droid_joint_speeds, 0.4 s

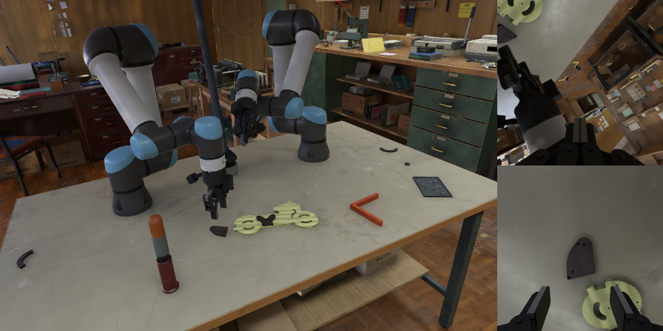R joints 17 -1 131 129 90 -28, 397 -178 857, -1 0 -100, -70 71 1, 61. L joints 52 2 129 190 109 -24, 357 -56 1055, 75 -43 -49, 65 57 50, 0. Camera 1285 -443 1445, -83 35 -44, 42 90 -7

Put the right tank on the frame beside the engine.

[0.03, 0.32, 0.15, 0.48, 0.02, 0.00, 0.28, 0.00, 0.00, 0.00, 0.00, 0.00, 0.00, 1.00]
